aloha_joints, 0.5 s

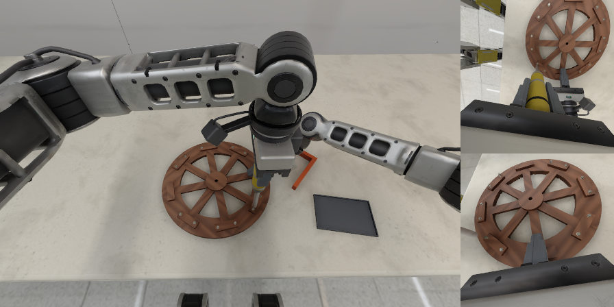R joints 51 34 -77 76 105 -58 -80, 434 -64 26, -15 66 -73, 97 23 1, 0. L joints 77 4 -81 104 80 -100 10, 321 -59 206, 0 0 -100, 100 3 0, 30. Torso joints 435. Base. Head 0 53. Camera 113 0 540, 60 0 -80, 0 -100 0
[1.351, 0.077, -1.422, 1.818, 1.388, -1.749, 0.173, 0.27, 0.892, 0.594, -1.341, 1.329, 1.835, -1.016, -1.402, 0.00, 0.435, 0.000, 0.000, 0.000, 0.001, 0.925]

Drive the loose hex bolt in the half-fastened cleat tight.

[1.343, 0.080, -1.428, 1.817, 1.382, -1.744, 0.170, 0.18, 0.884, 0.583, -1.352, 1.311, 1.822, -1.010, -1.405, 0.00, 0.434, 0.000, 0.000, 0.000, 0.000, 0.925]
